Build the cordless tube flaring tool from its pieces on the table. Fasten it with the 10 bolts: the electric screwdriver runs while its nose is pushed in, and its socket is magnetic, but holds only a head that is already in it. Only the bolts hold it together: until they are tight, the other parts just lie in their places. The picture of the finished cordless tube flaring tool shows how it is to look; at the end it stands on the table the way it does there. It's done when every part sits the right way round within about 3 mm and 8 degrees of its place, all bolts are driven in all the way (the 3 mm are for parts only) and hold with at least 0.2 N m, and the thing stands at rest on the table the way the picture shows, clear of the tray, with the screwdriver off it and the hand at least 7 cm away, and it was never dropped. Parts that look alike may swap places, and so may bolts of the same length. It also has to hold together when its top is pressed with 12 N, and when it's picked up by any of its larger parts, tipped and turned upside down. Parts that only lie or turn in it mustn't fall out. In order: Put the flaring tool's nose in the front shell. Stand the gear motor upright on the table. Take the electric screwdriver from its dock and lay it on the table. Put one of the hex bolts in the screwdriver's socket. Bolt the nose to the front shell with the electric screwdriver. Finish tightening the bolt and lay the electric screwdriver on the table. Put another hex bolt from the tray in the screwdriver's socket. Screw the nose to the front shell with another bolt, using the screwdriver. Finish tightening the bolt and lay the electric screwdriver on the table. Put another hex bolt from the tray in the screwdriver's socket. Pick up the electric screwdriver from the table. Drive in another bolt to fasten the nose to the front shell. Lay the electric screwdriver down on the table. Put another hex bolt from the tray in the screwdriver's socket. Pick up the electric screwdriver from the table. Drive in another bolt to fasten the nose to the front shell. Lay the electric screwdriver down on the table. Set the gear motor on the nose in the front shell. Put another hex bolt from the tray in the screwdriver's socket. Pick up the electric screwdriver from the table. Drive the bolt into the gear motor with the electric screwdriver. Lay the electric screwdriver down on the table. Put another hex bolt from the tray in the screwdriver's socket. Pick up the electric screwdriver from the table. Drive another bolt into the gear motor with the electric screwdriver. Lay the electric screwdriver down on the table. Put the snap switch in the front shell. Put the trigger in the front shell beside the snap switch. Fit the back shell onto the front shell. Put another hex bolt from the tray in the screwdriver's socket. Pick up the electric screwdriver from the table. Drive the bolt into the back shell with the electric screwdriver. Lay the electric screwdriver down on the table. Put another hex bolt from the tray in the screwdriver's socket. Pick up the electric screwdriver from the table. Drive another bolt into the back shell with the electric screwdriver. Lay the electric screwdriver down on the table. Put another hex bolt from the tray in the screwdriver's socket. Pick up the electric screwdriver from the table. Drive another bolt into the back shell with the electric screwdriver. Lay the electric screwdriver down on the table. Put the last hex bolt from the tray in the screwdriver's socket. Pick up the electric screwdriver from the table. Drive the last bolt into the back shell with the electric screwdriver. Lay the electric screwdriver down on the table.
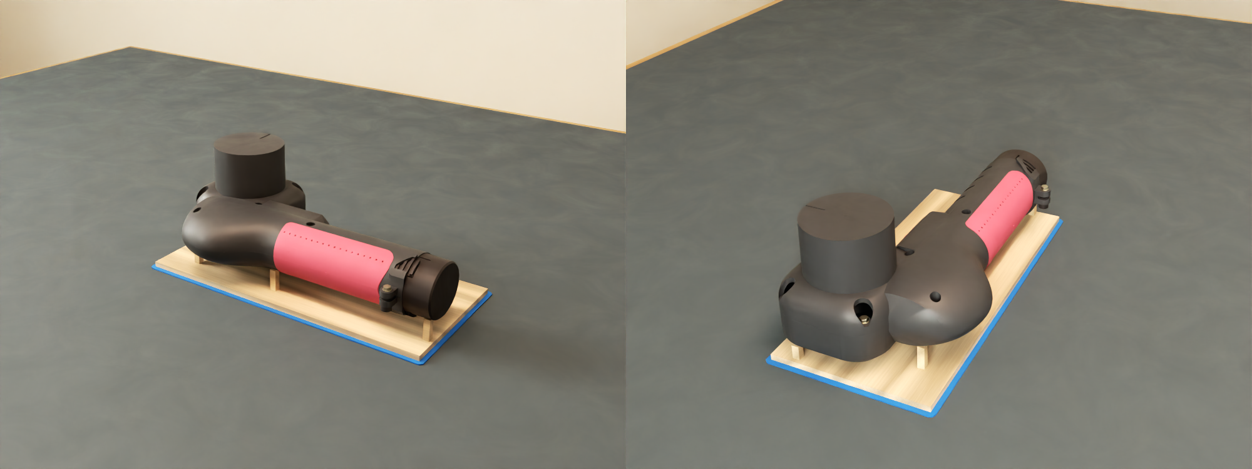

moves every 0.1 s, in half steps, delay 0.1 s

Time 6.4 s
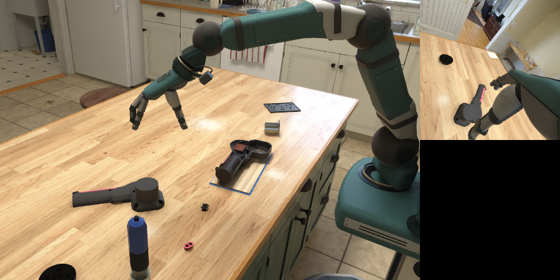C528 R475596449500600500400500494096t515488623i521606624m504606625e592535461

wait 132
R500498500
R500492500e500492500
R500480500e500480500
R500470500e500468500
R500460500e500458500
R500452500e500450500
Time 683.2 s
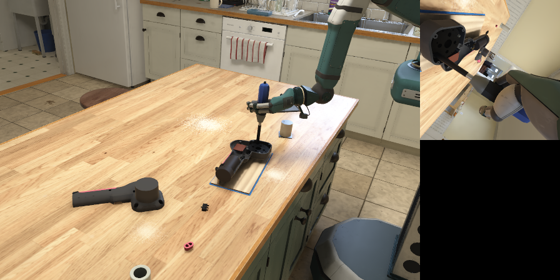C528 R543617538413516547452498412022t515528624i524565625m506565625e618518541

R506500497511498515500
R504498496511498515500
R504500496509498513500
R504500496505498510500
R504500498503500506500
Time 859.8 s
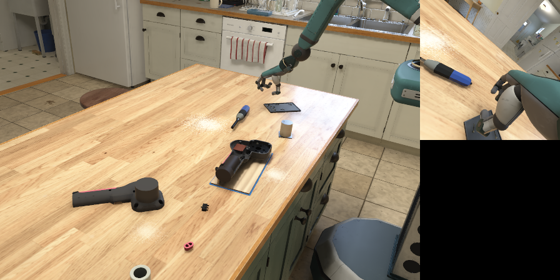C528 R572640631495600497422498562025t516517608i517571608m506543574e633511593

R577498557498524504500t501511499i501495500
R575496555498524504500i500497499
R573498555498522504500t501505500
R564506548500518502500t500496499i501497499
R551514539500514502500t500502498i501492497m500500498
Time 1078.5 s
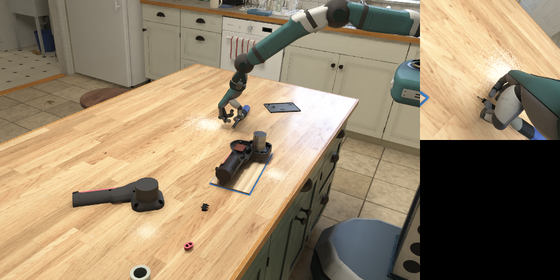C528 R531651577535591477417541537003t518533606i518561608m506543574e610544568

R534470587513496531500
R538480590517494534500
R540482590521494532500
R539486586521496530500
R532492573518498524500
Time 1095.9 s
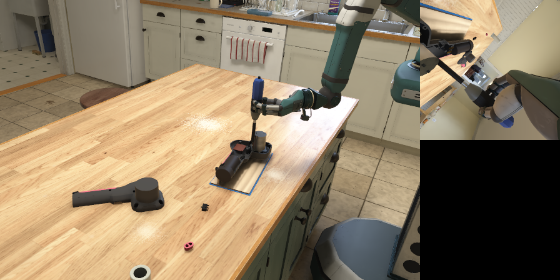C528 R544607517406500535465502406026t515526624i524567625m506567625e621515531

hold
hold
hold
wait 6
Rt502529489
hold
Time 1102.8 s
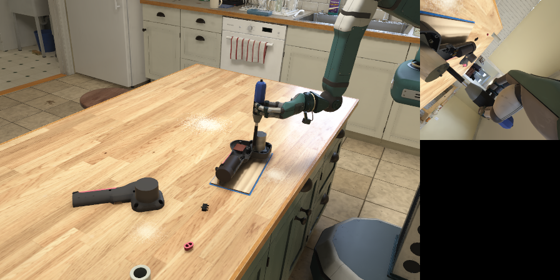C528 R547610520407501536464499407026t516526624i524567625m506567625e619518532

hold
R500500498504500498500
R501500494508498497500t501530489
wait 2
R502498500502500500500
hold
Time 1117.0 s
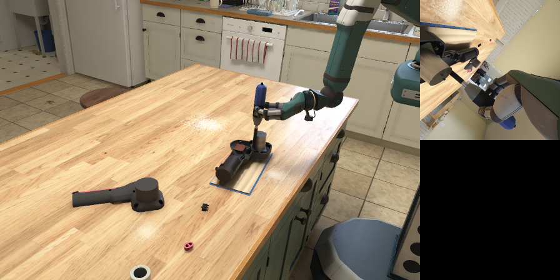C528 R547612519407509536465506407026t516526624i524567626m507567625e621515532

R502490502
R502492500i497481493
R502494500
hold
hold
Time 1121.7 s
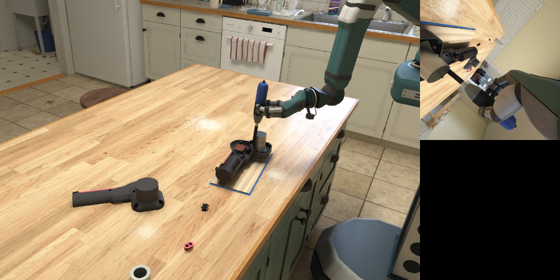C528 R547610519407509536465506407026t516526624i524567626m506567625e622513532

hold
hold
hold
R500498500500500496500
R498496500501500492500
R496494500503500488500m500489496
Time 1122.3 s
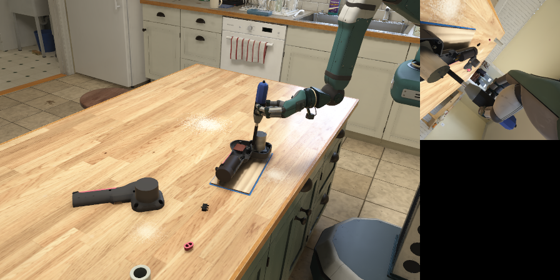C528 R547610519407510536465506407026t516526624i524567626m506567625e623512532

hold
R500496502500500496500
hold
hold
hold
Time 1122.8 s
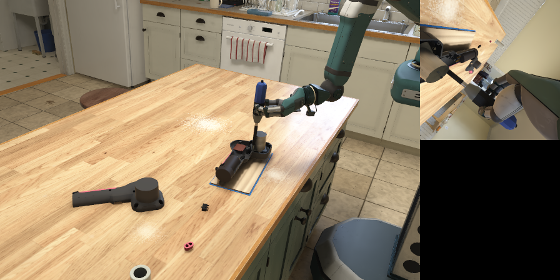C528 R547610519408514536465508407026t516526624i524567626m506567625e624510533

Rm499490497
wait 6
Ri497481493
hold
R504500500
R504502498
R504504500
R502506502
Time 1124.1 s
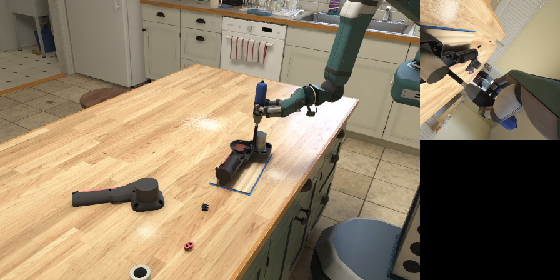C528 R547610519408514536465508407026t516526624i523567626m506567625e624511533

R502506502
R502506500
hold
hold
hold
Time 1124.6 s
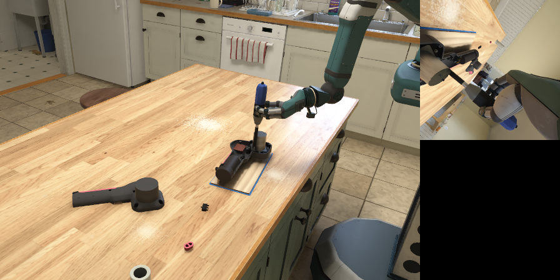C528 R547611519408513536465508407026t515526624i523568625m506567625e623512532

hold
hold
hold
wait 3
R502496504t498529490
R500492504
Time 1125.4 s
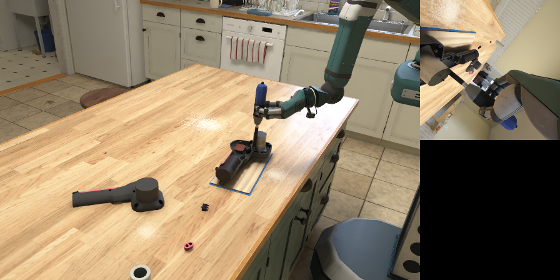C528 R547611519408513536465508407026t515526624i523568625m506567625e623512532

R500492502
R500492500
R502494500
hold
hold
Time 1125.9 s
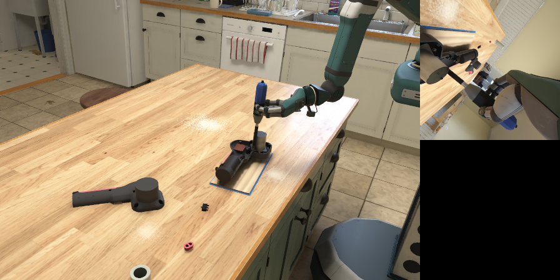C528 R547610519408514536465508407026t515526624i523567625m506567625e624510533

hold
hold
Rt498529489
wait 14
R502498502
hold
R504502502
R502504502
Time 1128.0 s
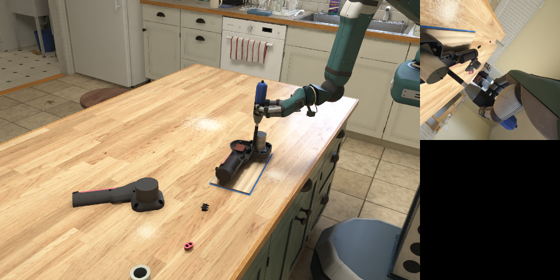C528 R547610519408514536465508407026t515526624i523568625m506567625e624511533

R502506502
R502504502
R502502502
hold
hold
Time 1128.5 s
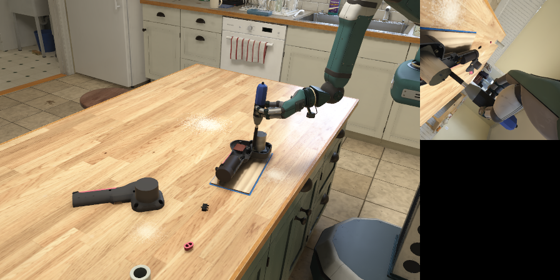C528 R547612519408514536465508407026t515526624i523568625m506567625e623512532

hold
hold
Rt497529489
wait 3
R502500502t498531488i498480493m500488496
R502504500t498532488i498479493
R500510500
R500510502
R502508502
R502504502t498532487
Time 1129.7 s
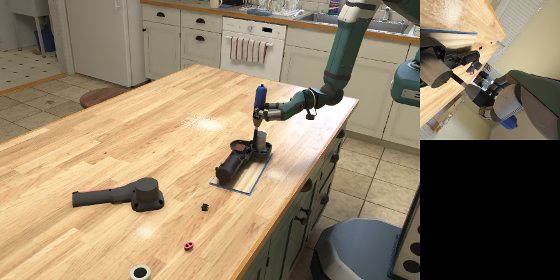C528 R547613519408514536465508407026t515526624i523568626m506567625e622513532

R502504502
hold
R502504502
hold
R504504502
Rm500487495
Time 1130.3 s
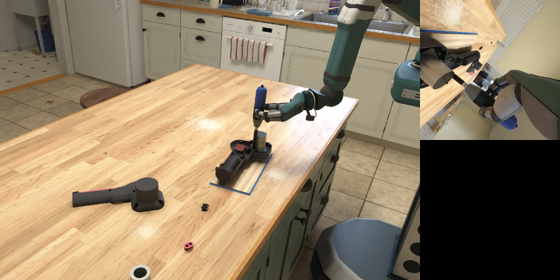C528 R547614519408513536465507407026t514527624i523568626m506567625e622514532

hold
R502506502
hold
Rt499532488
R500506504
hold
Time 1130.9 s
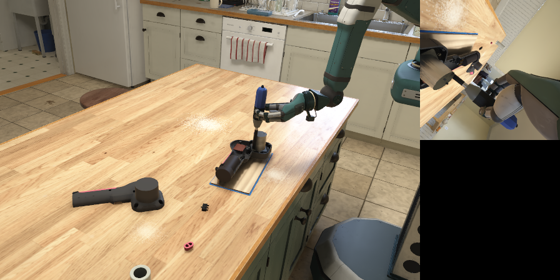C528 R547614519408513536465507407026t514526624i523568626m507567625e622514532

hold
hold
R502506502t500532488
R504506502
hold
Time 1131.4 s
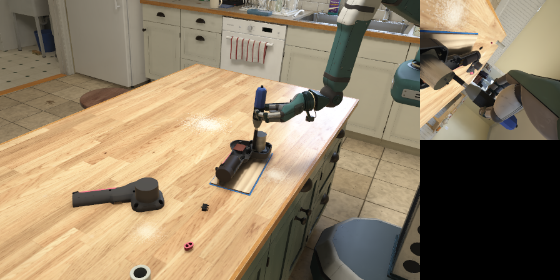C528 R547614519408513536465507407026t514526624i523568626m507567625e621515532

R502506502
hold
hold
R502506504
hold
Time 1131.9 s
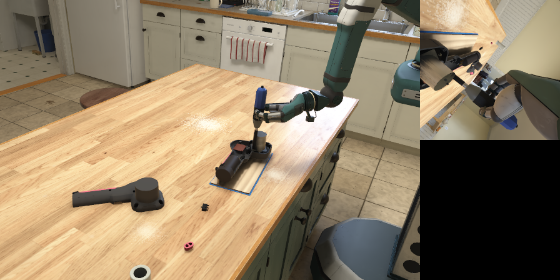C528 R547615519408513536465507407026t514526624i523568626m507567625e621515532

Rt501532488
R502506502
R502508502
hold
hold
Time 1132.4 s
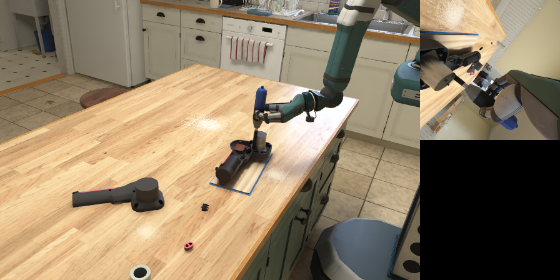C528 R547615519408513536465507407026t514526624i523568626m507567625e621515532

hold
Rt502532488
Rt502532487
R500506502
Rm499487496
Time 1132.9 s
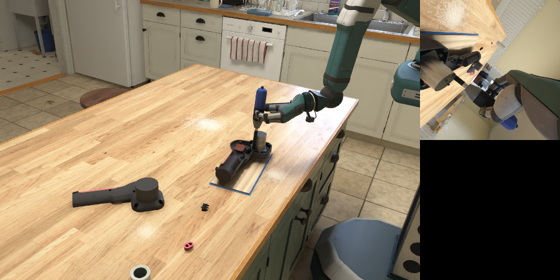C528 R547615519408513536465507407026t514526624i523568626m507567625e621515532

R502508502
Rt503532487
Rm499487495
hold
hold
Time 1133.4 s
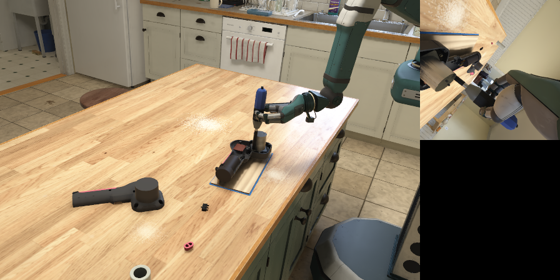C528 R547615519408513536465507407026t514526624i523568626m506567625e621515532

hold
R500506504
hold
R502508502
hold
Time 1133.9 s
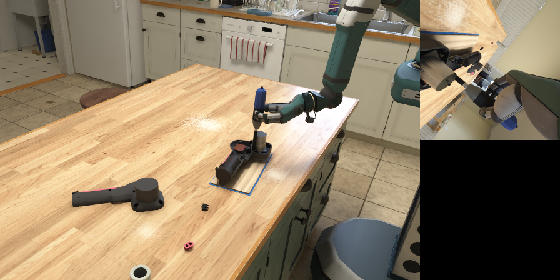C528 R547616519408513536465508407026t514526624i523568626m506567625e621516532

R502508502
hold
hold
Rt504532487
hold
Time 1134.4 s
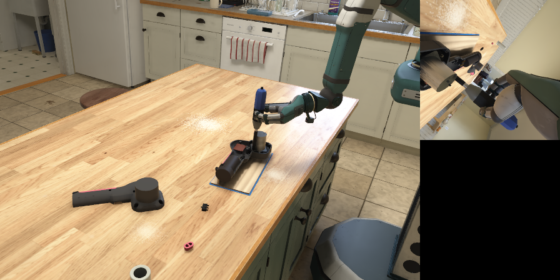C528 R547616519408513536465508407026t514526624i523568626m506567625e621516532

hold
Rt504532488
hold
hold
hold
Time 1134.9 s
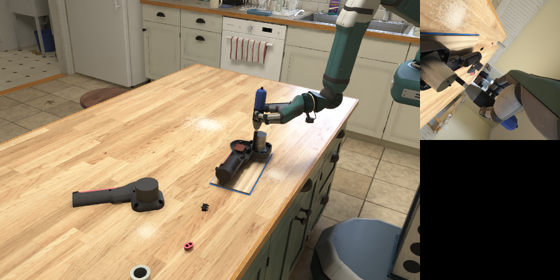C528 R547616519408513536465508407026t514526624i523568626m506567625e621516532

hold
hold
hold
Rt505532487
Rt505535486i499481493m500489496
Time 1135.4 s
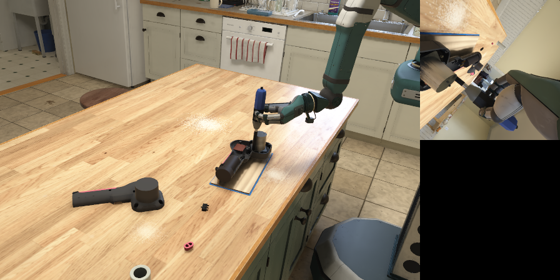C528 R547616519408513536465508407026t513524625i523566625m506566624e621516532

hold
Rt505533487i498480493m500488496
hold
hold
Rm499487495
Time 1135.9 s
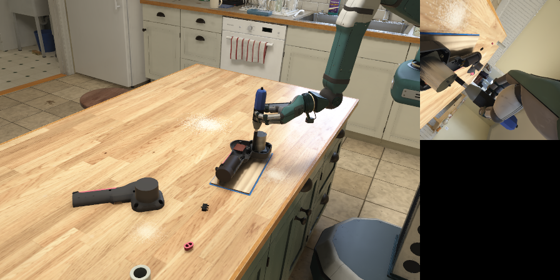C528 R547616519408513536465508407026t515526624i524567625m506567625e621516532

hold
hold
hold
hold
hold
hold
Rt505532487
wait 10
Rt506532488
hold
hold
hold
hold
hold
hold
hold
hold
R504506502
R504508502
hold
R504510502
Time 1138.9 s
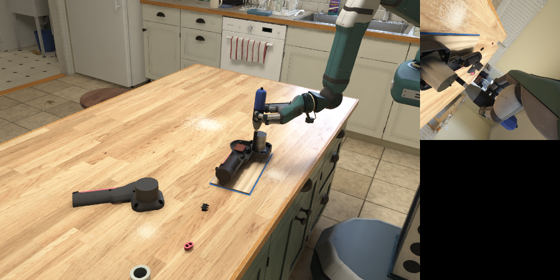C528 R547616519408513536465508407026t515526624i524568625m506567625e621516532

hold
hold
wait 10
R504502502
R504496502
R504494502i497479492
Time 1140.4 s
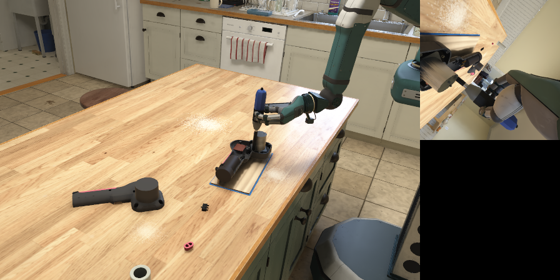C528 R547616519408513536465508407026t515526624i524568626m506567625e621516532

R502496502
R502498502
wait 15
Rm500486495
hold
hold
hold
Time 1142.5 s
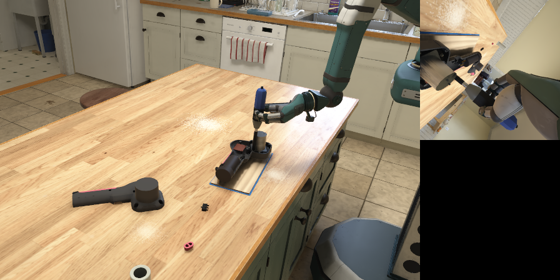C528 R547615519408514536465508407026t515526624i524568625m506567625e621515532

hold
hold
Rt504532488
hold
hold
Rm499486494
hold
hold
hold
hold
Ri499479493
hold
hold
hold
hold
hold
hold
hold
hold
hold
hold
hold
hold
hold
hold
hold
hold
hold
hold
hold
hold
hold
hold
hold
hold
hold
hold
hold
Ri496478492
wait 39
Rt504532488i499479493
hold
hold
hold
Rt503532488
hold
hold
hold
hold
hold
hold
hold
hold
hold
hold
hold
hold
hold
hold
hold
Ri496478492
hold
hold
hold
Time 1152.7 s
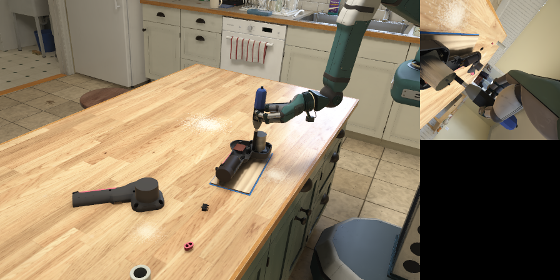C528 R547615519408514536465508407026t515526624i523568626m506567625e621515532

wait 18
R502504500
R502508500
R502510500t504532488
R502512500
R502512500t505532488
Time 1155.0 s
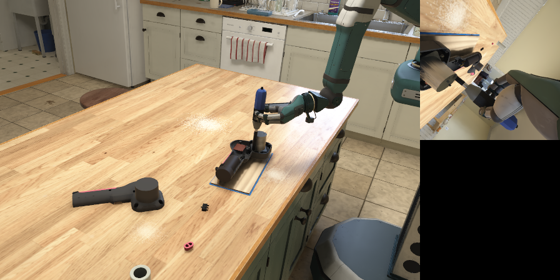C528 R547616519408513536465508407026t514526624i523567625m506567625e621516532

R504512502t506534487i498481494
Rm500490497
Rm500489496
Rm500488495
Ri498480493m500487495
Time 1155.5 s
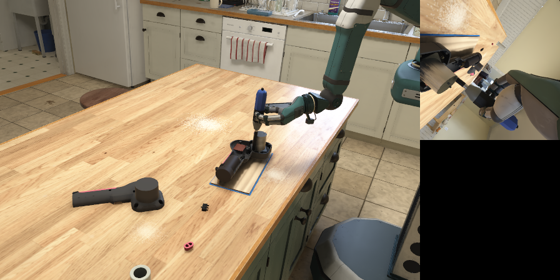C528 R547617519407513536465508407026t514526624i523567625m506566625e620517531

hold
hold
Ri499480493
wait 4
Rt507533487
hold
R502504502
R502496502
R500492502
R502494504
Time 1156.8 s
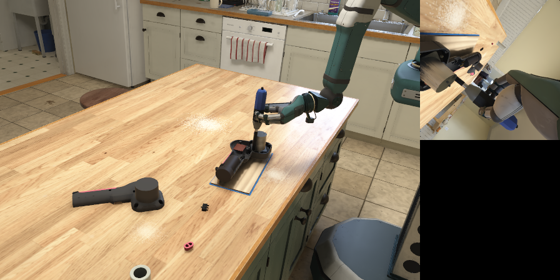C528 R547615519408514536465508407026t515526624i524567625m506566625e621515532

R502498502
R502498502
hold
hold
hold
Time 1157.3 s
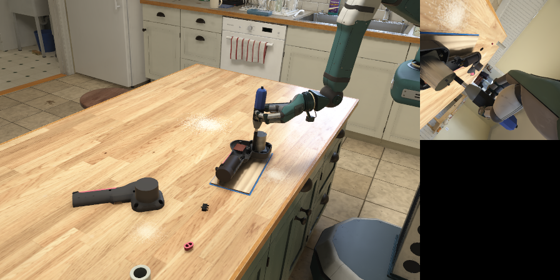C528 R547615519408514536465508407026t516526624i524567625m507567625e621515532

hold
hold
hold
hold
hold
hold
Rt504533487
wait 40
R502490502
R502470502
R502440502500500500500
R500408504
R485408511497504492500t502533487
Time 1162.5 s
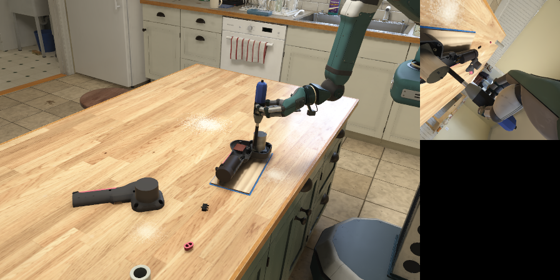C528 R547605519408514536465509407026t517526624i524568626m507567625e627505534

R457428530488512477500
R437452551481520464500
R434476568478526458500
R437498577478530458500
R444516583475532462500
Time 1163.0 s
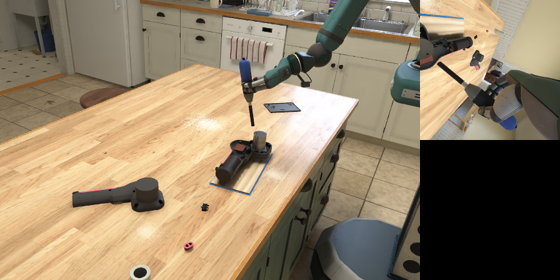C528 R534596533424546546451507413026t516526624i524567626m507567625e635494543

R450524586473534463500
R458526587473536465500
R466522589473538469500
R474520594472540473500
R483520599472542477500
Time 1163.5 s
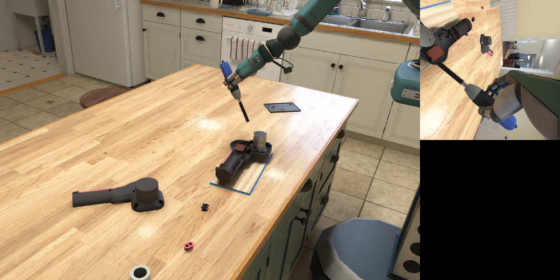C528 R525603554455574551430506429026t516526624i524567626m507567625e631498550

R495524600472544479500
R509528599471546483500
R520528596473546488500
R528528593473548490500
R536526590472548494500
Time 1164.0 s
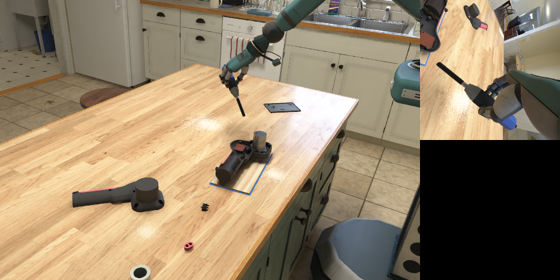C528 R528612580490592539406504465026t516526624i524567626m507567625e626504563

R541526586474550496500
R545530580474550500500
R548532573474550502500
R550530565476550504500
R549534559475546506500
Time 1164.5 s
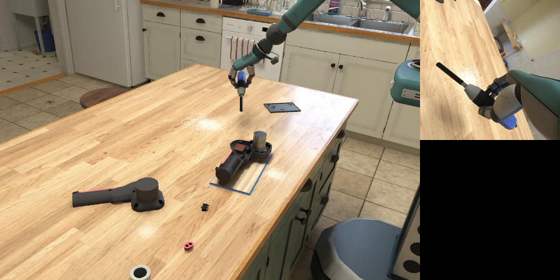C528 R539620597502598518400502504026t516526624i524567626m507567625e627506571

R546552548479542506500
R535572537484534505500
R520590520492518503500
R507600509
R504602502
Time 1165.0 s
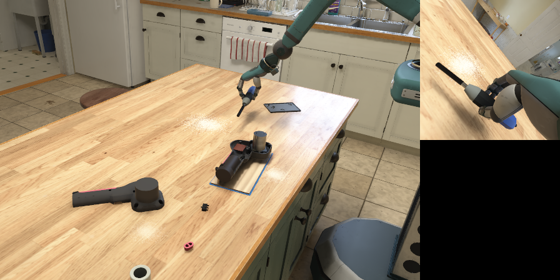C528 R547641606501600503405500532026t516526624i524567626m507567625e623516580

R502588502
R500554502
R498524500
R500512498
R500508500
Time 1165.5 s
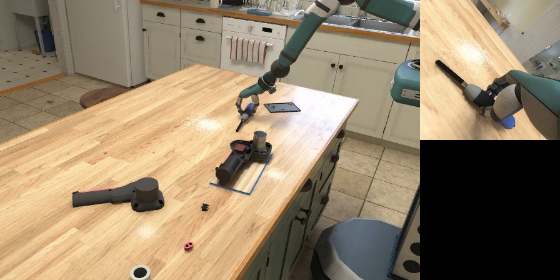C528 R547655606501600504405500532026t515526624i524567625m507567626e618527582

hold
hold
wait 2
Rt505532487
R502502500t504525492i498485495m499489496
Rt501509498i499495499m500496499
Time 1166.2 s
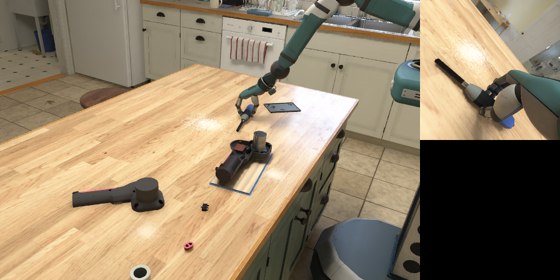C528 R547655606501600504405500532026t515526624i524567625m507567626e618527582

Rt500499500i500501500m500501500
Rt500497500i500503500m500503500
Rt500496500i500505500m500505500
Rt500484499i500517499m500516499
Ri500514500m500514499
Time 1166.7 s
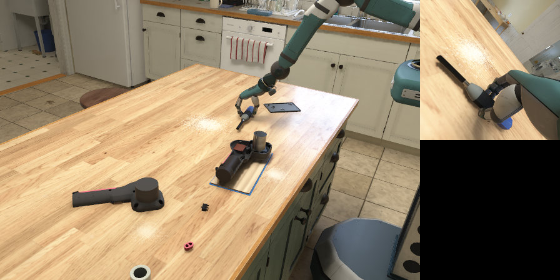C528 R547656606501600504405500532035t515522624i524572625m507572626e618528582

Rt500490500i500509500m500509499
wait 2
Rt501501500
hold
R500496500
R500472500
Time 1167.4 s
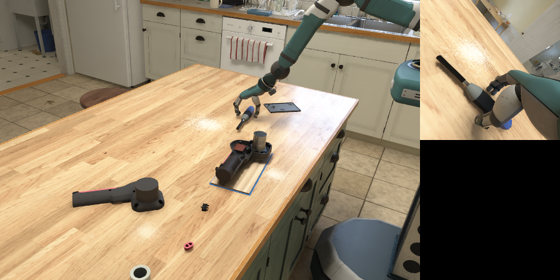C528 R547656606501600504405500532059t515510624i524584625m507584625e618528582

R500450500
R498446500
R498460500
R498478502
hold
